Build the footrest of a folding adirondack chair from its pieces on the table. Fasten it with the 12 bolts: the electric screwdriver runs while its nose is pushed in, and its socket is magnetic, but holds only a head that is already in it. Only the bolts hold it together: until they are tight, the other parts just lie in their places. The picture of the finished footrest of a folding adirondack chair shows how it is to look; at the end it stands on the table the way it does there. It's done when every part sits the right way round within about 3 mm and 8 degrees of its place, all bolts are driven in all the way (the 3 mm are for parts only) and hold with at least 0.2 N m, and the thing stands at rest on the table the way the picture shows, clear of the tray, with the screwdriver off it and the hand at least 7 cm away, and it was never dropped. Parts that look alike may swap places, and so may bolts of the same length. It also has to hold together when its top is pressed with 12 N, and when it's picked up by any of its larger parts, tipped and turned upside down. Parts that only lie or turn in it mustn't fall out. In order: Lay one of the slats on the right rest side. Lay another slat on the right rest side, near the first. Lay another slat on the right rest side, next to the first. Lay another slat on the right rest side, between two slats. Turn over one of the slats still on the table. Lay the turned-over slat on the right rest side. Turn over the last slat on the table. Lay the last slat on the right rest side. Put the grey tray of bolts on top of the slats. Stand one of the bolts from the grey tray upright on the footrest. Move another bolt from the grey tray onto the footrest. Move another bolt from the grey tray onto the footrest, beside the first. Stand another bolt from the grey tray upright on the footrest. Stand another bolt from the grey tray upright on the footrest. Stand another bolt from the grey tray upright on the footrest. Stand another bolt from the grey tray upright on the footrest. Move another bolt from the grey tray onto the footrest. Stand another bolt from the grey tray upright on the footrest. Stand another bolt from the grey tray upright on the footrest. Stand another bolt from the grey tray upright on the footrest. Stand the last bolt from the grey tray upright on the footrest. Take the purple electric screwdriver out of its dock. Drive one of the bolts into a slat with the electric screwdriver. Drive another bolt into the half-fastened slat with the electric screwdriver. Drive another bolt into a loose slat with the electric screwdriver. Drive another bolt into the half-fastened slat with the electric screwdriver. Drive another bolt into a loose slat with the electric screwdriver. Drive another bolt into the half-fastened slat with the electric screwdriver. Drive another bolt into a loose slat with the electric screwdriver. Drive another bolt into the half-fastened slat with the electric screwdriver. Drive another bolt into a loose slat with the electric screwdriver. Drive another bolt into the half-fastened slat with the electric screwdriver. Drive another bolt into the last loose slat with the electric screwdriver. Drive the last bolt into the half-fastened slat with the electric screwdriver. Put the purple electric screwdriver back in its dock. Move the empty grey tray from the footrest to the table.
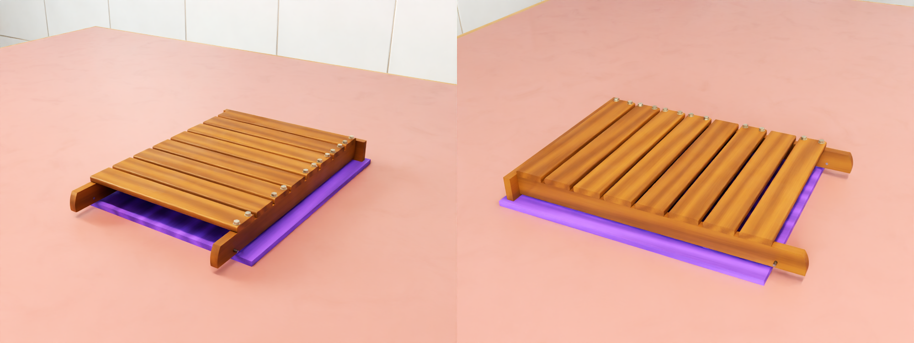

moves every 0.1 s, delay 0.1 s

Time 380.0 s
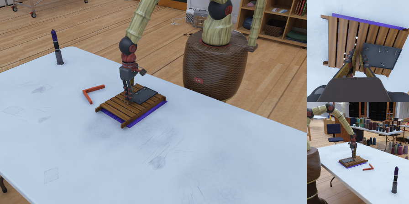C536 R473690530499600499548502588011e527539568

R517498531
R515500525
R512502518
R509503514
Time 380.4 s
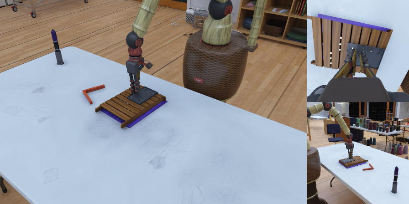C536 R480689542500600498547502588011e530534575

R506505509
R503506504
R503506501
R501504500
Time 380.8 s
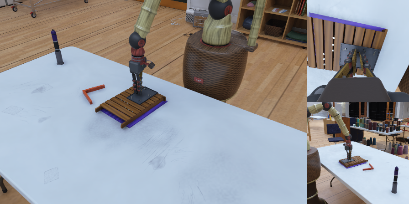C536 R482692546500600498547501588011e529534576

R501503500
R501502500
R501501500
hold
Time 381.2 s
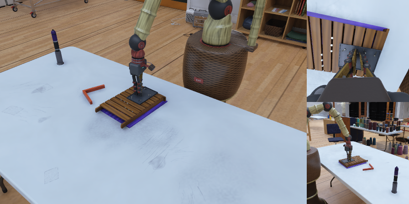C536 R482694546500600499547501588011e528536575

hold
R501498501500500501496
hold
hold
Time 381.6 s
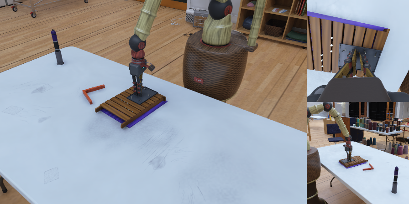C536 R482695546499600499547502588011e528536575

hold
hold
R501498500
hold
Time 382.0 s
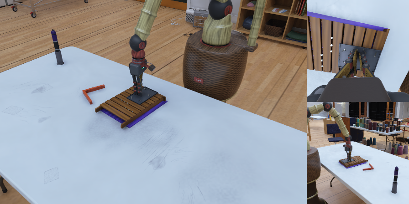C536 R482694546499600499547501588007e529536575

hold
R501498501500500500497
hold
hold
R501499500
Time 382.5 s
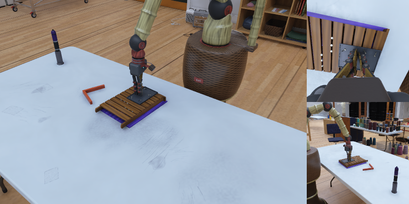C536 R482694546499600499547501588006e529535575

hold
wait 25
R501496500
R500491498
R498488493500502500500
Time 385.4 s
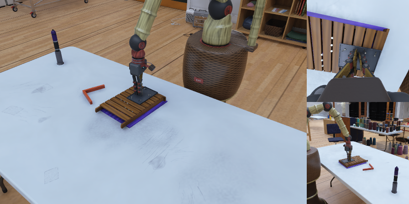C536 R482693546499600499547501588006e529535575

R494489481500505500500
R489493469500508500500
R485496462500511500500
R486499462499511500500
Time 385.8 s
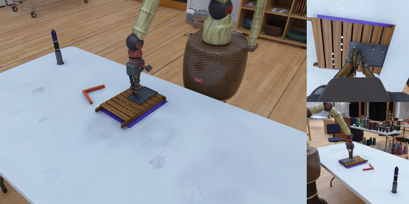C536 R478691534499600499557501582006e528537570

R488500468499509500500
R493502478499506500500
R495504486499504501500
R499506493499503500500
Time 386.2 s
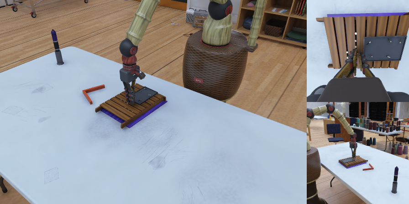C536 R473692523499600499565501576006e526542564

R500505497
R501504500
R501503501
R501502501500500501500
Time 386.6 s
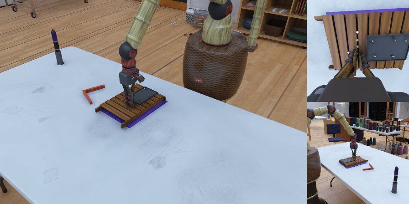C536 R473695522500600498566501575006e525544563

hold
R502499500500500500503
hold
hold
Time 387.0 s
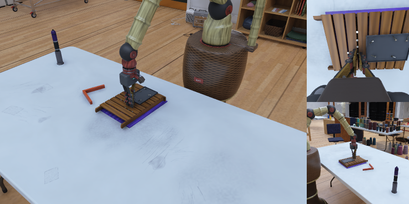C536 R473695522500600498566502575006e525544563

hold
hold
hold
hold
